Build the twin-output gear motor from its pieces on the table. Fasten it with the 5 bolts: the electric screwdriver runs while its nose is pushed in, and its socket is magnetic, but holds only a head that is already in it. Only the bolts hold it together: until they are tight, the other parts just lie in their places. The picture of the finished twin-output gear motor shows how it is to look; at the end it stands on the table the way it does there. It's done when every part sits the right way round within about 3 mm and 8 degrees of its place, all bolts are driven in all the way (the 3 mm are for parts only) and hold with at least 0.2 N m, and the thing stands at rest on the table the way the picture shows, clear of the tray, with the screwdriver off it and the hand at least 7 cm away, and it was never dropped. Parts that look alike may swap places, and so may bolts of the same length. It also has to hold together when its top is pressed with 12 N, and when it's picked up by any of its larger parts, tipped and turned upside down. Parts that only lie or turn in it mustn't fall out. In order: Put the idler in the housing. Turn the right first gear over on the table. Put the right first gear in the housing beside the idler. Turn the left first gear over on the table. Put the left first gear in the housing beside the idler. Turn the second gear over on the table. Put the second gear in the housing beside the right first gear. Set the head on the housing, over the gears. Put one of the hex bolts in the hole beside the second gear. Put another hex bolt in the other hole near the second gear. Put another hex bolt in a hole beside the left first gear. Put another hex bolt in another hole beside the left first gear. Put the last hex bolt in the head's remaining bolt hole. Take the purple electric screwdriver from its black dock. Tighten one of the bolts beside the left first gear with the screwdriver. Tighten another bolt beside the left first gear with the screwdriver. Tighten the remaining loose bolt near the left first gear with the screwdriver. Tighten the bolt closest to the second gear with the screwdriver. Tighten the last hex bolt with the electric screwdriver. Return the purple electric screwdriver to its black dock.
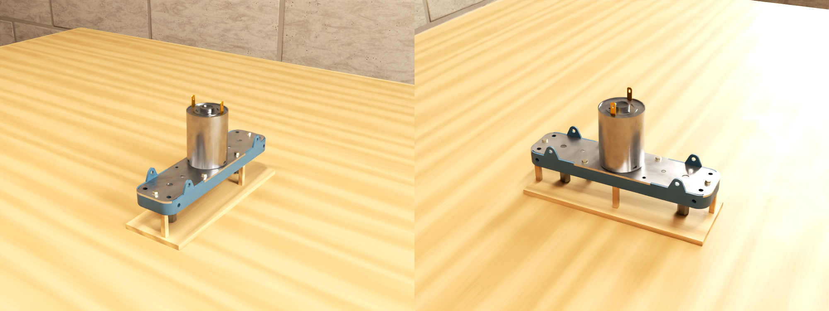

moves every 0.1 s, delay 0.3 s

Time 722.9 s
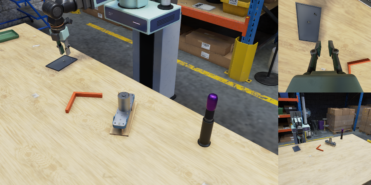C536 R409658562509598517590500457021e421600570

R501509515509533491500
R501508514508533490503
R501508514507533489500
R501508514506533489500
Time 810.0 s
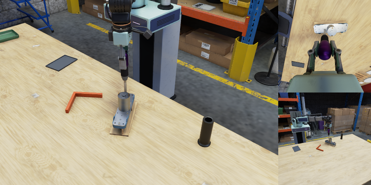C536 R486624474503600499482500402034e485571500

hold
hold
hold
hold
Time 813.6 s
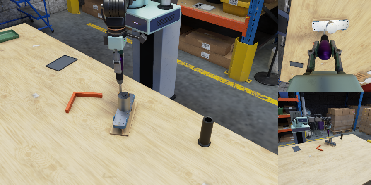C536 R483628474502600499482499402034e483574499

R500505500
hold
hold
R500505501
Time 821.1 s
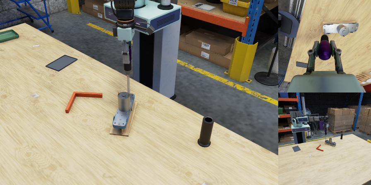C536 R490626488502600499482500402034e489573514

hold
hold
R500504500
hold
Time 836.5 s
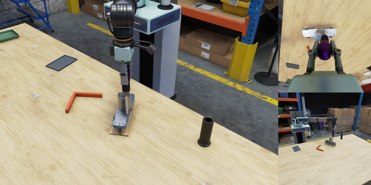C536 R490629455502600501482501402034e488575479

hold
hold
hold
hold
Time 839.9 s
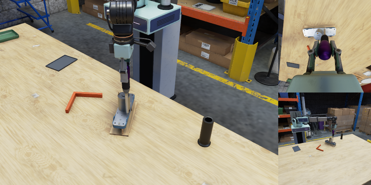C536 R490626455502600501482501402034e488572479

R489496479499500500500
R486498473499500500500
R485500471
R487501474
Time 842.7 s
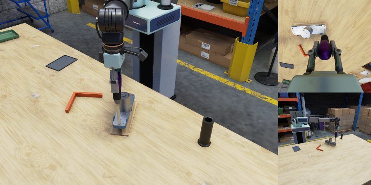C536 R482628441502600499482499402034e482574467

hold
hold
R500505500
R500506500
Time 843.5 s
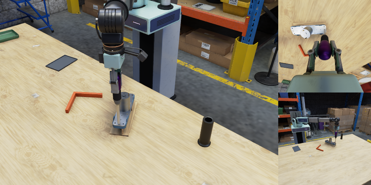C536 R482628441502600499483499402034e482574467

hold
R501506500
hold
hold
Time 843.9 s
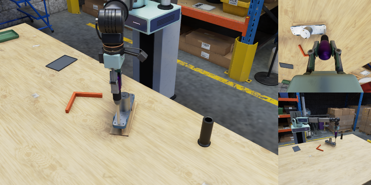C536 R482628441502600499483499402034e482574467

hold
hold
hold
hold
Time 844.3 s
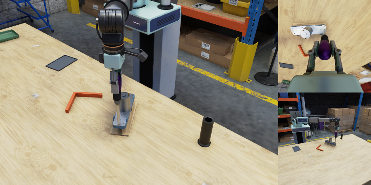C536 R482628441502600499483499402034e482574467

R500506500
hold
hold
hold
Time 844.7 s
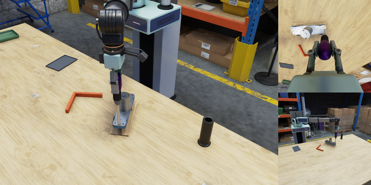C536 R482629441502600499483499402034e482574467

hold
R500506500
hold
hold
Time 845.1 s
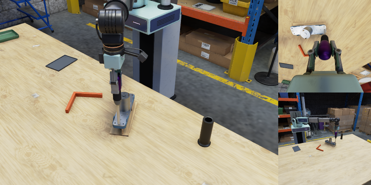C536 R482629441502600499483499402034e482574467

hold
R500506499
hold
hold
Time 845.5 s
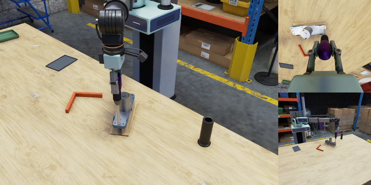C536 R482629441502600499483499402034e482575467

R501506500
hold
hold
R500506500
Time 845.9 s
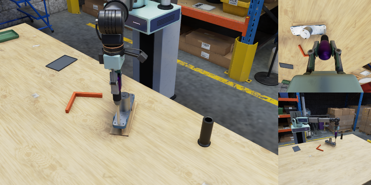C536 R482629441502600499483499402034e482575467

hold
hold
R500507500
hold
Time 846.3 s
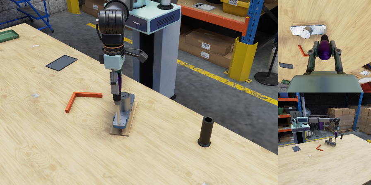C536 R482629441502600499483499402034e482575467

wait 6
R500506500
R500504500
R500501500
R500497500
R500495500
R500494500
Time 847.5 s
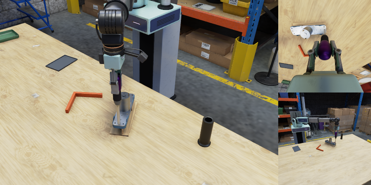C536 R482629441502600499483499402034e482575467

R500493500
R500492500
hold
R500498500
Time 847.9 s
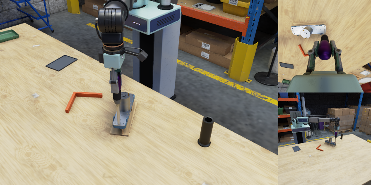C536 R482627441502600499482500402034e482573467

hold
hold
hold
hold
hold
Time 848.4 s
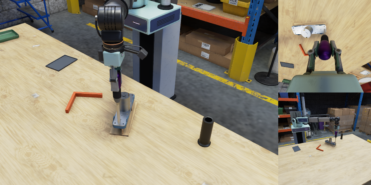C536 R482626441502600499482500402034e482572467

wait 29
R501497500
R503494499
R508489499
R517484497500499500500
R530479496
R543476494500498500500
R553475492500498500500
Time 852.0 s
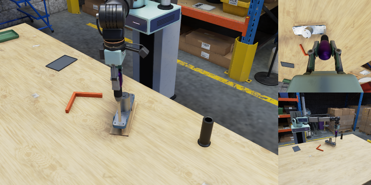C536 R484624441502600499482500402034e483571466

R559476491500498500500
R562478491500498500500
R563481490500497500500
R564483490500497500500
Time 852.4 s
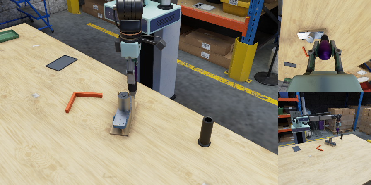C536 R498616439502600499485500401034e494564464

R565486490500497500500
R565488490
R565489490500498500500
R564490490500498500500
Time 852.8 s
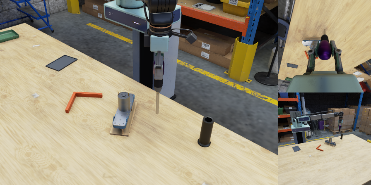C536 R523609435501600499488500401034e518557459

R564493491500497500500
R561496492500497500500
R554500493
R542503494500498500500
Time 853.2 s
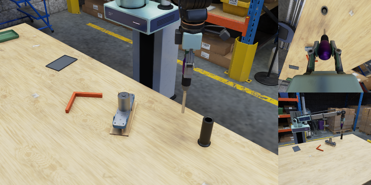C536 R542607431501600500490500400034e532555456

R528504496
R515504498
hold
R502500500
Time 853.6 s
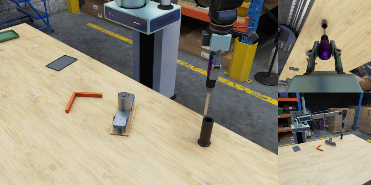C536 R559607429501600500493500400034e550555453

hold
hold
hold
R500499500
hold
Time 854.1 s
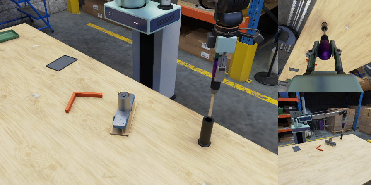C536 R562608428501600500493500400034e553556452

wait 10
R500503501
R500509501501500500500
R500517501
R500522501
R499524501
R499524501
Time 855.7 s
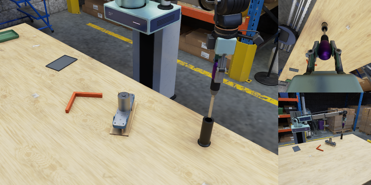C536 R562610429501600500493500400034e553557452

R500523500
R500522500
R500522500
R500522500
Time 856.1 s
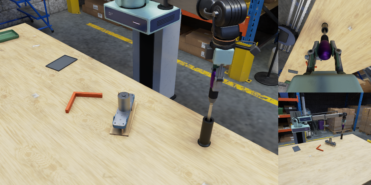C536 R562618429501600501493501400034e553564452

R500522500
R500522500
R500522500
R500522501
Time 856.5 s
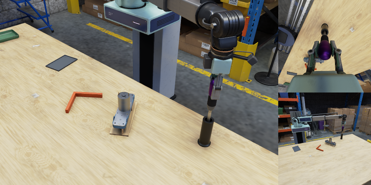C536 R562626429501600501493501400034e553571452

R500519501
R500516500
R500510500
hold
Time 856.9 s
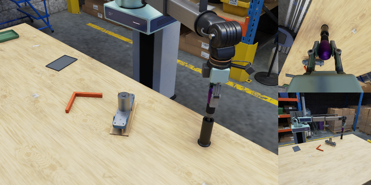C536 R562635429501600501493501400034e553580452

hold
hold
hold
hold
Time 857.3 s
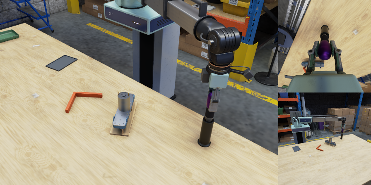C536 R562638429501600501493501400034e553582452

hold
R500500500
R500501500
R500502500
R500503500
R500503500
R500503500
R500503500
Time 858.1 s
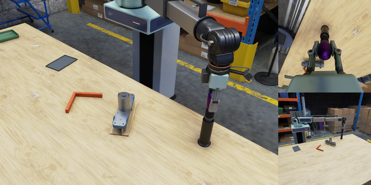C536 R562638429501600501493501400034e553582452

R500503500
R500503500
R500499500
hold
hold
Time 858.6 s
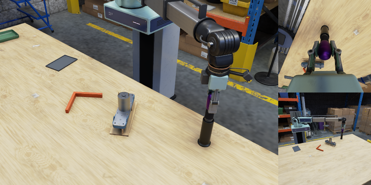C536 R562639429501600501493501400034e553584452

hold
hold
hold
R500500500500500500524
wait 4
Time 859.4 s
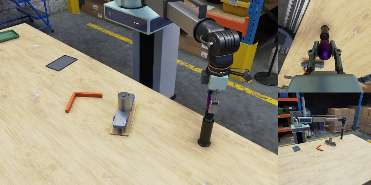C536 R562639429501600501493501400034e553584452

hold
hold
hold
hold
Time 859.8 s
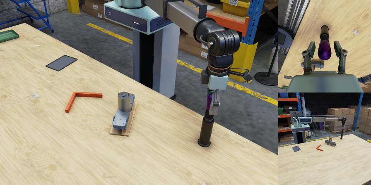C536 R562639429501600501493501400058e553584452

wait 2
R500499500
R500488500
R500474500
R500463500
R500459500
R500459500
R500460500
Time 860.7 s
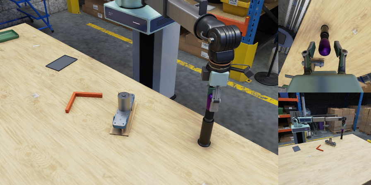C536 R562634429501600501493501400058e553581452

R500472500
R500484500
hold
hold
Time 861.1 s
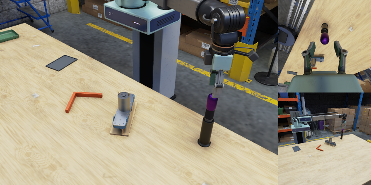C536 R562620429501600501493501400058e553568452

R500500500
hold
hold
hold
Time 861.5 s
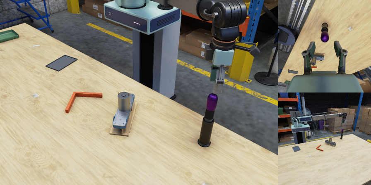C536 R562618429501600501493501400058e553565452

hold
hold
hold
hold
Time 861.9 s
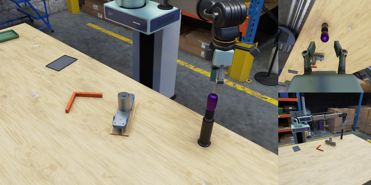C536 R562618429501600501493501400058e553565452

hold
hold
hold
hold
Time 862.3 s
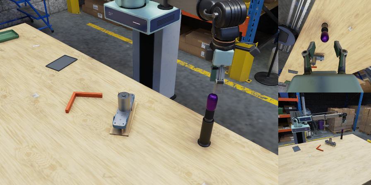C536 R562618429501600501493501400058e553565452

done
